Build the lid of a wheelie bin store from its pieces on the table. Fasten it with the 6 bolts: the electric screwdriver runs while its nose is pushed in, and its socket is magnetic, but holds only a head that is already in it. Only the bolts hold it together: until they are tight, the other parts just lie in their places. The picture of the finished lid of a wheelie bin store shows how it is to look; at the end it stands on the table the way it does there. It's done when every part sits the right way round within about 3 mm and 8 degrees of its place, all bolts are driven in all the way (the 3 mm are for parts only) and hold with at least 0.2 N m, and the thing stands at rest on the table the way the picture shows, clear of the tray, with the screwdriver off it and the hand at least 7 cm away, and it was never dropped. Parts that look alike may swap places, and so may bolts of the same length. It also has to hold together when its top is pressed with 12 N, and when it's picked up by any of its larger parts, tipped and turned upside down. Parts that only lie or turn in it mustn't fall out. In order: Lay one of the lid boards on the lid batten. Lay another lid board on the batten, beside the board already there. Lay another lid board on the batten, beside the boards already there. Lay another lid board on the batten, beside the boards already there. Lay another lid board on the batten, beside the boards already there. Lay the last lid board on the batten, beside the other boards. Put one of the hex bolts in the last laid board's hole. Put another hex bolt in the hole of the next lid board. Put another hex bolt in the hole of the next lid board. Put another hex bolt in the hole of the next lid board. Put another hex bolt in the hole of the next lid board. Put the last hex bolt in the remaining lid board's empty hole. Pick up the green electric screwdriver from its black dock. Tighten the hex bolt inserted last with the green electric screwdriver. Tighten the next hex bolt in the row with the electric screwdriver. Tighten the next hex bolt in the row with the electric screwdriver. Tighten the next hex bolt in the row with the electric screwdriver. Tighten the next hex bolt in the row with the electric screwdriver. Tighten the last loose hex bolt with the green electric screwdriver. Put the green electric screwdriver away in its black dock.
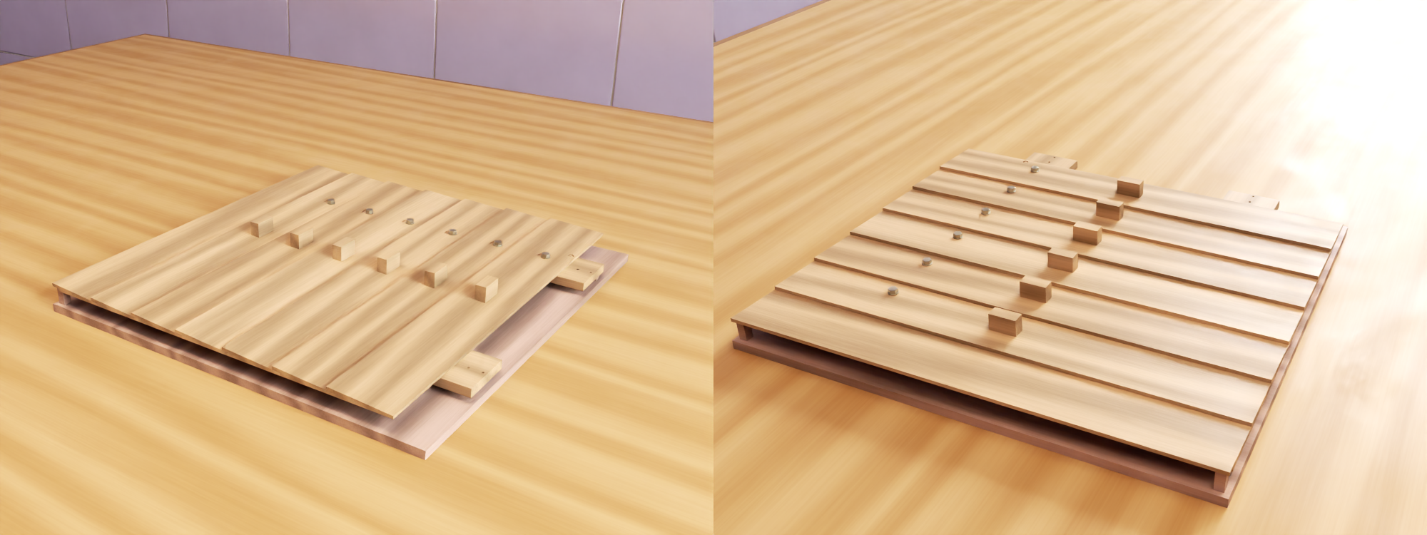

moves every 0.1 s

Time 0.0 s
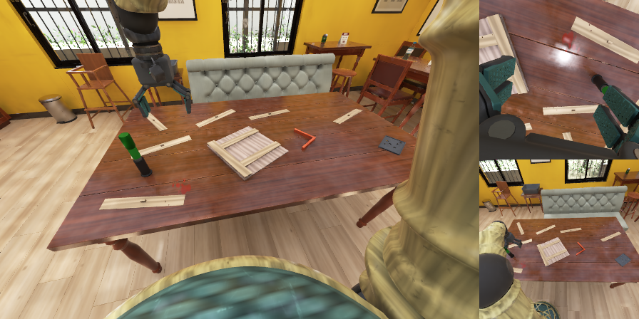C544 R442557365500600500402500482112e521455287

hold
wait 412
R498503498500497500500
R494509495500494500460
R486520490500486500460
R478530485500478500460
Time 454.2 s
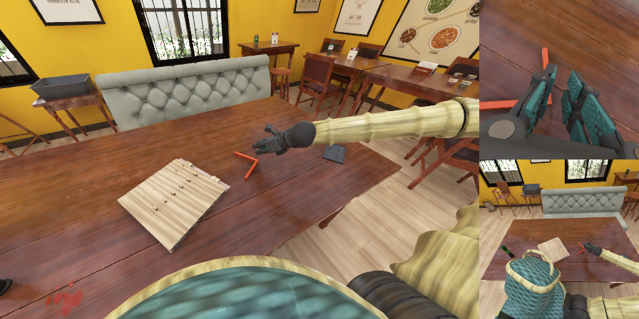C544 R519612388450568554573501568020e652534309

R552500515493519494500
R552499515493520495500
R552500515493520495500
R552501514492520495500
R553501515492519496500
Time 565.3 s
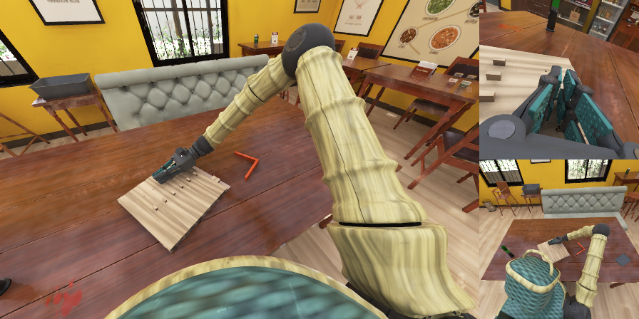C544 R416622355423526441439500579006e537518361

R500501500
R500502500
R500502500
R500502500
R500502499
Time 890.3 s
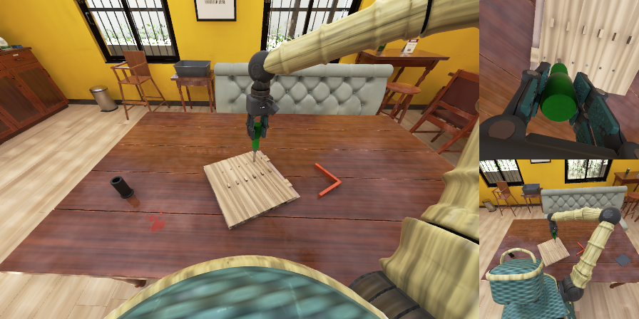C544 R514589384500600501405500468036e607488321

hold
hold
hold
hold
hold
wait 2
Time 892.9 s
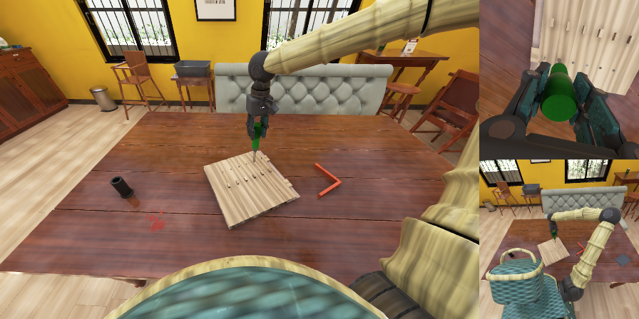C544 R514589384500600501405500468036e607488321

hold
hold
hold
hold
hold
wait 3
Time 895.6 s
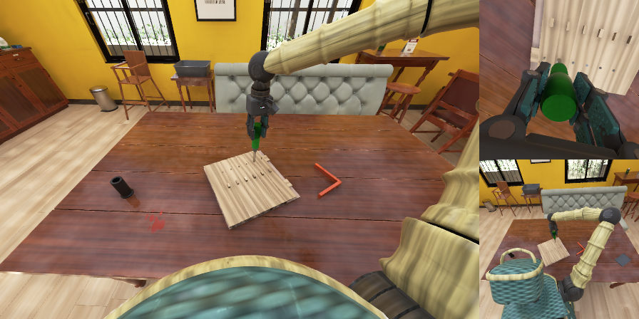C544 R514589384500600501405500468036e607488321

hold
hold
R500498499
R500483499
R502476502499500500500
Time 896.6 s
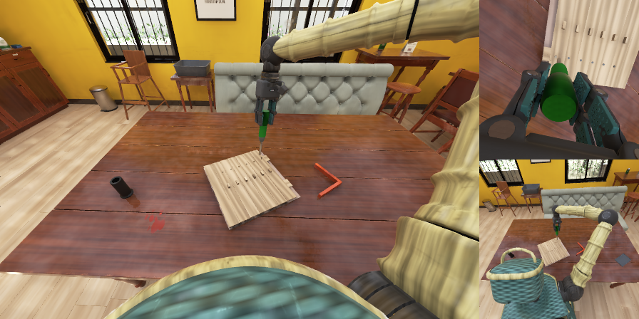C544 R523582398495598480405489470036e610496326

R510501516494500501500
R503499505
hold
hold
R499499500
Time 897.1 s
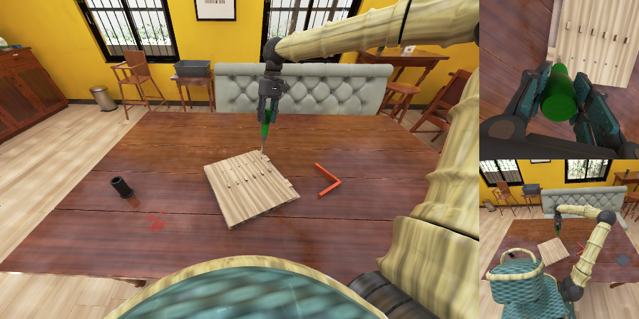C544 R525583401494597477405487470036e609499330

hold
hold
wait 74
R500499499500501500500
R499502497500505498500
R499505495499507497500
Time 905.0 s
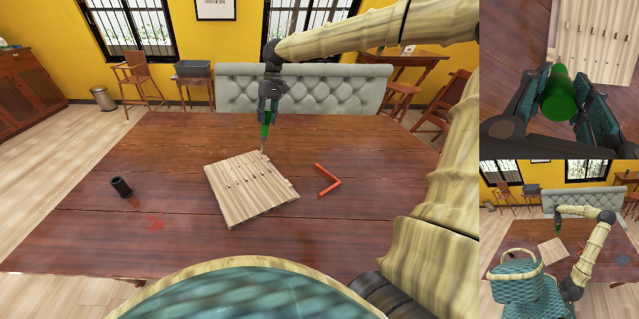C544 R525584401495597477404489475036e609498329

R498506495
R499505497500501499500
R500504499
R499503499
R499503499
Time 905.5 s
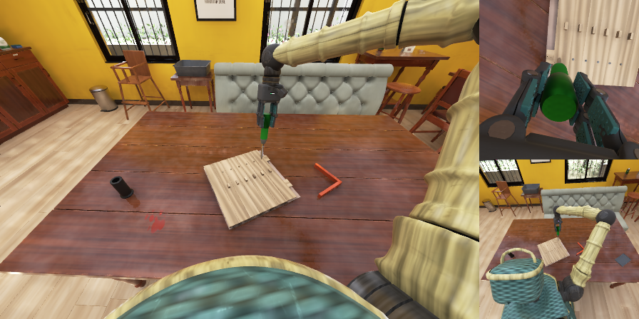C544 R525587399496597477403490477036e608498330

R499502499
R500501499
R500501499
hold
R500500499
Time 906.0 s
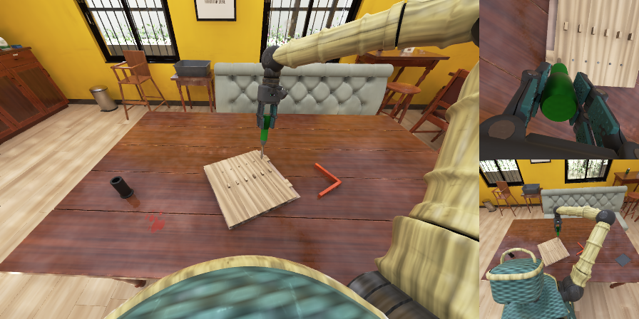C544 R525588399495597476403490477036e608498330

R499499497502500500500
R499499493504500499500
R498498489506500499500e507494489
R498497486508501499500
R497497485508500498500
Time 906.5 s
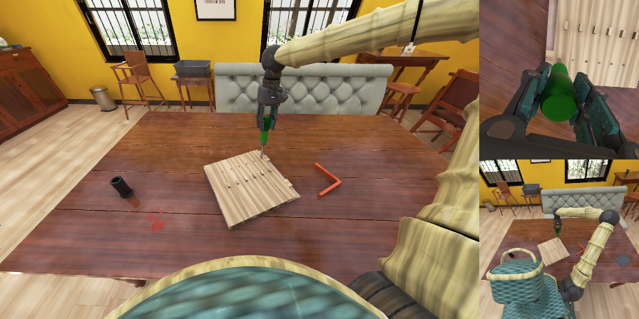C544 R524587395497599486403493477036e611495325

R497497486508500498500
R497497487508500498500
R499498488507500499500
R499498491505500500500
R499499495503500500500
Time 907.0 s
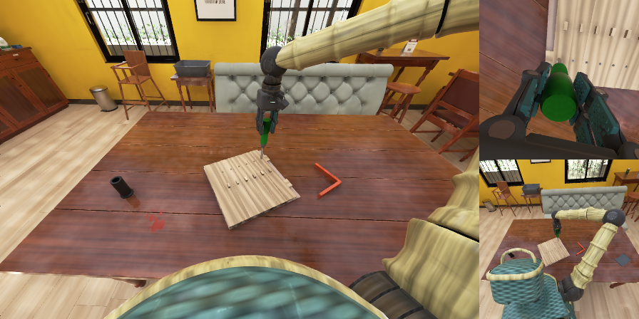C544 R523586388499600500403499476036e612489318

hold
R499499499
hold
hold
hold
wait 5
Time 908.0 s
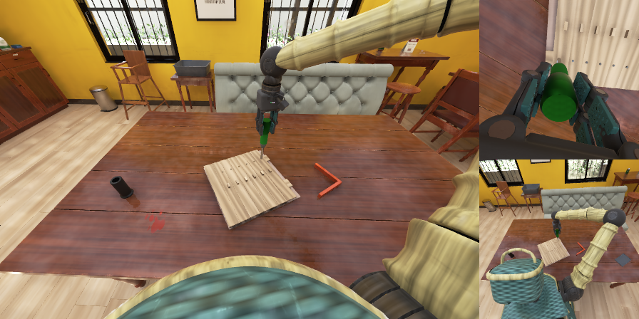C544 R523586388499600501403499476036e612488317

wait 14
R500500499e501502502
R500502499
R499504499
R499505500
R499505500
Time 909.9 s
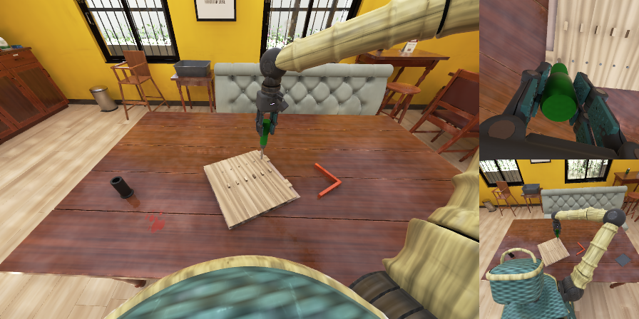C544 R523587388500600501403500476036e612489318

R500505500499500500500
R500505500
hold
hold
R500505499
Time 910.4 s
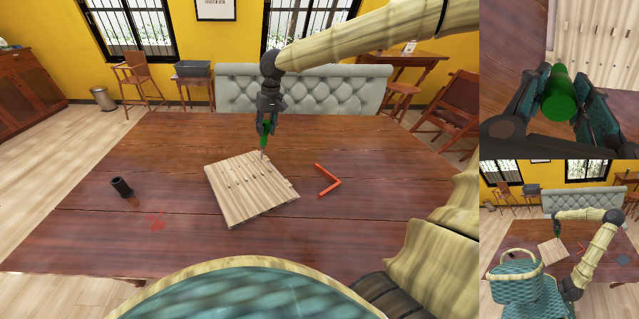C544 R523588388500600501403500476036e612489318

hold
R500505500
hold
hold
hold
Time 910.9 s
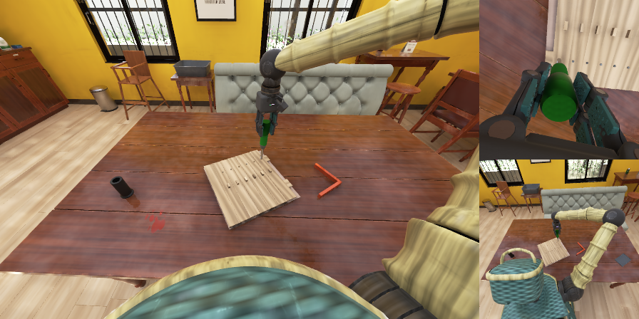C544 R523588388500600500403500476036e612489318

R500505499
hold
R501505500
hold
R500505500
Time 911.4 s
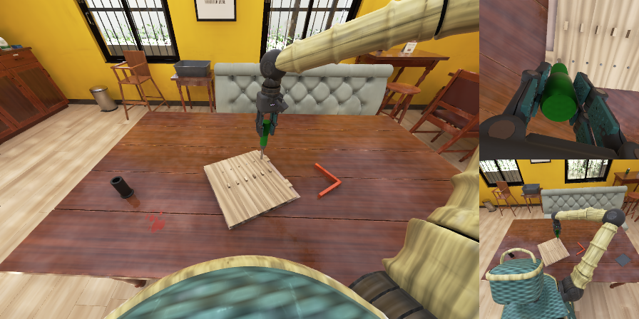C544 R523588388499600500403499476036e612489318

hold
hold
hold
hold
R500505499
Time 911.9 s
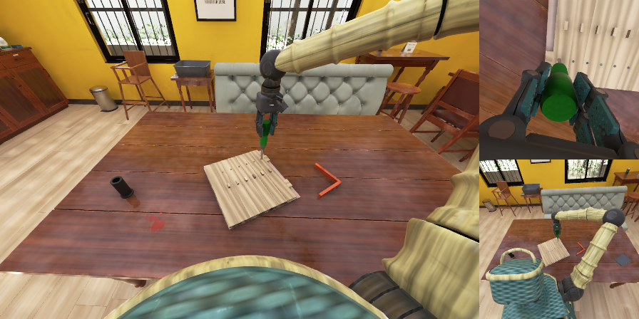C544 R523588388499600501403500476036e612489318

hold
hold
hold
R500505500
hold
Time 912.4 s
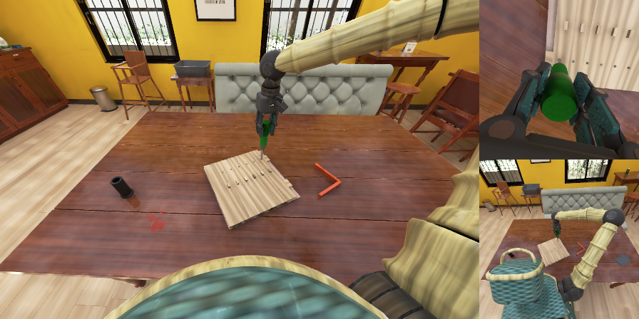C544 R523589388500600501403500476036e612489318

hold
R500505500
hold
hold
hold
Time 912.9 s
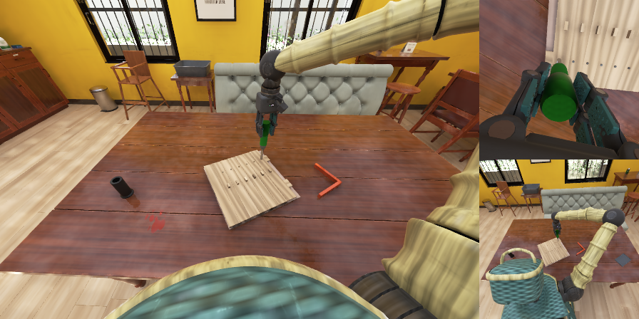C544 R523589388500600500403500476036e612489318

hold
hold
hold
hold
hold
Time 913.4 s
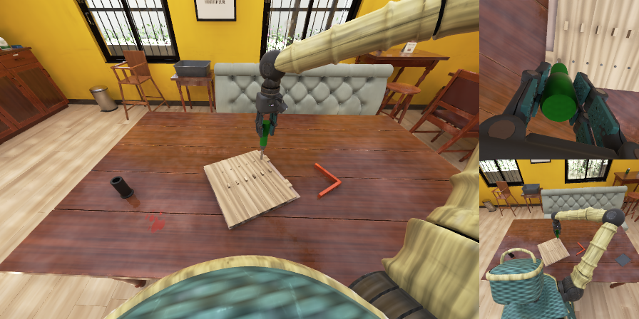C544 R523589388500600500403500476036e612489318

hold
hold
hold
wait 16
R500503500
R500491500e503501498
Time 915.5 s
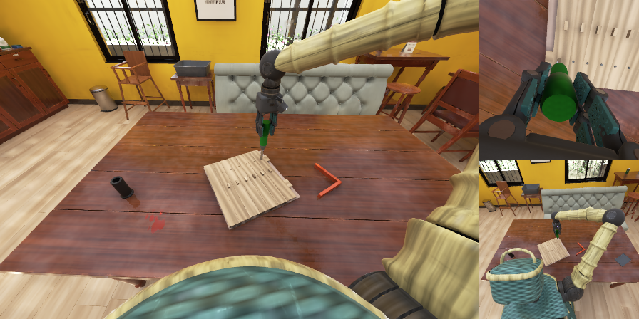C544 R523588388500600500403500476036e612489318

R499476500
R497471499
R493473497
R480479492e489490498
R466482487
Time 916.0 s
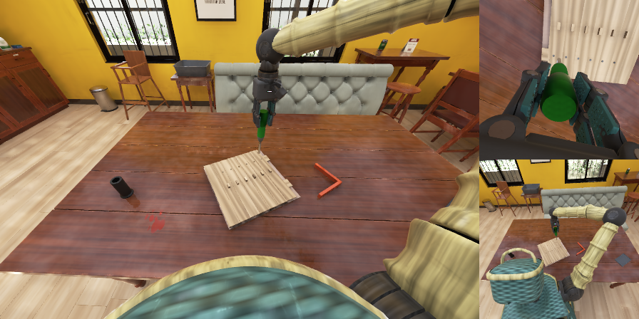C544 R519576387499600500403499476036e610485315

R454486485e469484505
R448490484
R447493484e461487508
R448494484
R449494483e461489507
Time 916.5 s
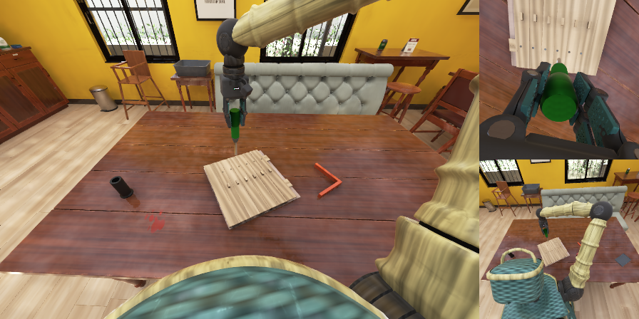C544 R490571378500600500403500476036e590477319

R448494482
R447494483e459491505
R447494483
R447494483e457494504
R445493482
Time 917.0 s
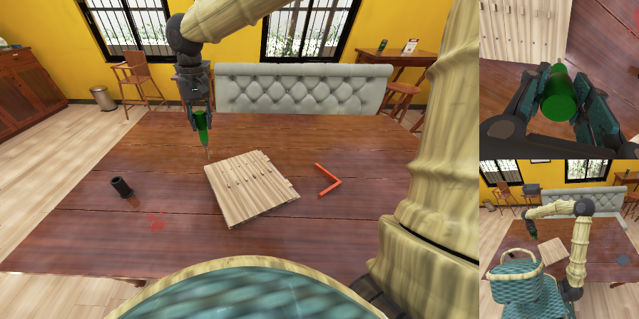C544 R461568369500600500403500476036e567472321

R446494483e455496502
R447495483
R448495483e456499500
R448494482
R447494483e455502498
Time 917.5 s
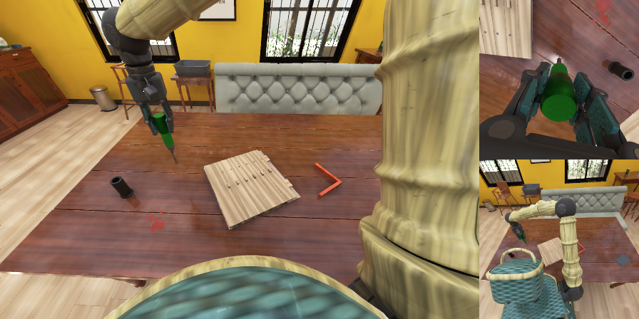C544 R432566360500600500403500476036e542470321

R446495483
R447495484e454505496
R447494483
R447494482e455507494
R447495482
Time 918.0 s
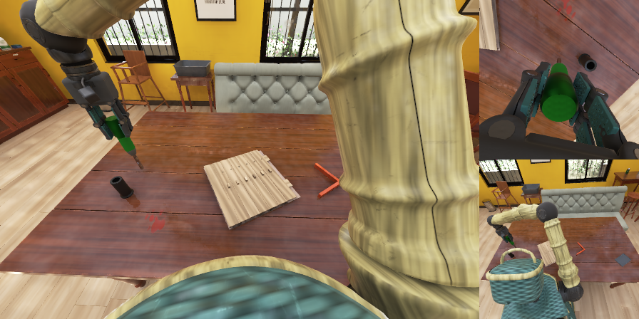C544 R403563351500600500403500476036e517473319

R448495483e455511492
R449494483
R458498486
R471504491e475510497
R486509496
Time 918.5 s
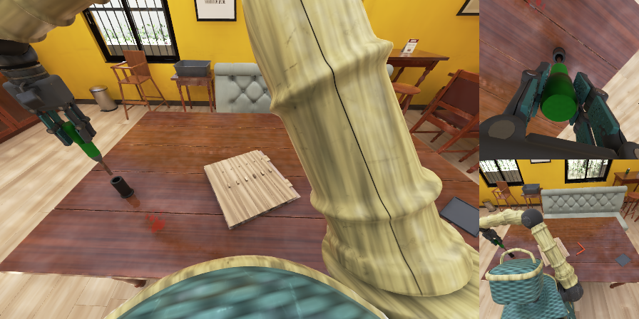C544 R381564345500600500403500476036e496479315

R497512500
R501508500
hold
hold
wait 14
R501500500
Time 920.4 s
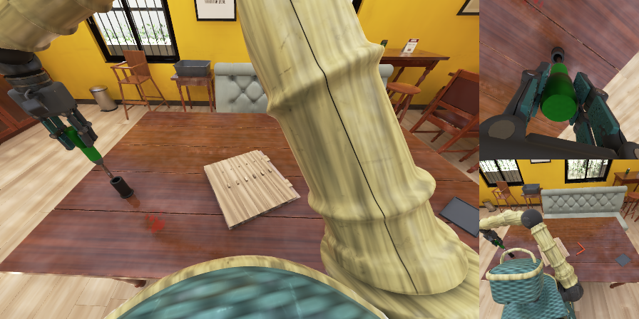C544 R381567345500600500403500476036e495480316

R501504500
R501509500
R501513500
R501516500
R500521499e496507506
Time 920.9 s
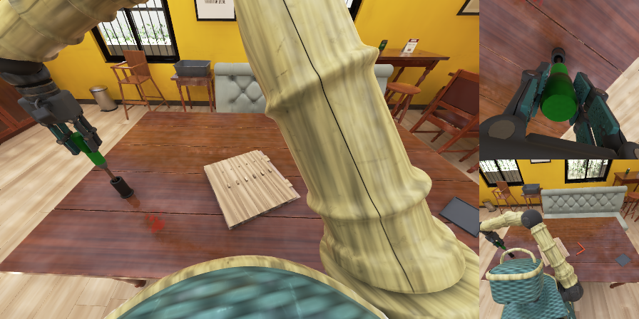C544 R381573345500600500403500476036e494481317

R500524499
R500525500
R501522500
R501515500
R501507501
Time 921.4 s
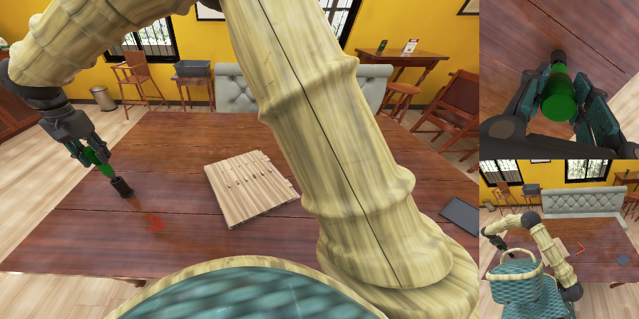C544 R382585345500600500403500476036e492485319

hold
hold
hold
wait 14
R501500499
R501501499
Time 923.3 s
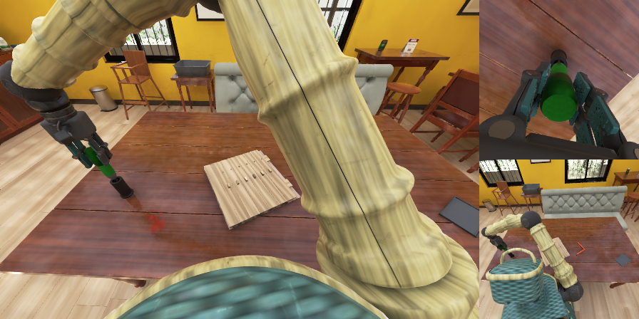C544 R382586345500600500403500476036e492485320

R501502499
R501503500
R501503500e500503503
R500503500
R500503499
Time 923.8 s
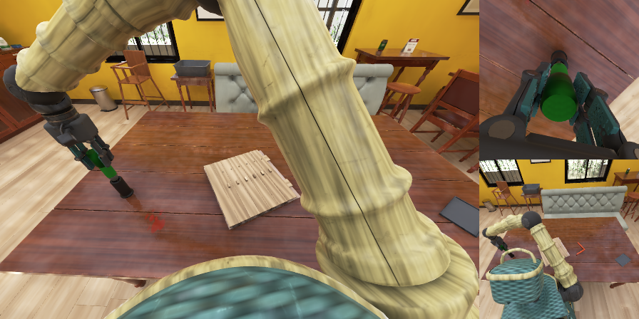C544 R382588345500600500403500476036e492486320

R500502499
R501502499
R501502500
R500502500
R500502500
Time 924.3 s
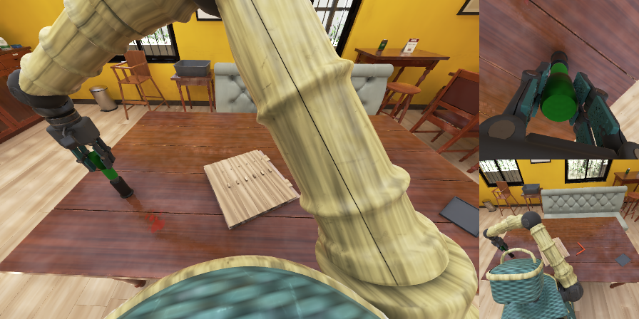C544 R382590345500600500403500476036e491486321

R500502500
hold
hold
R500499500
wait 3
R500499500500500500522
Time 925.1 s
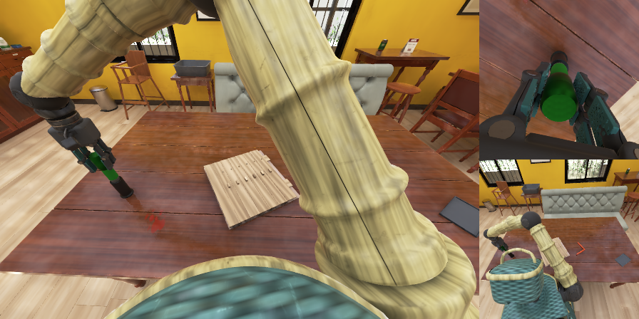C544 R382591345500600500403500476036e491487321

R500500500
hold
hold
hold
R500496499
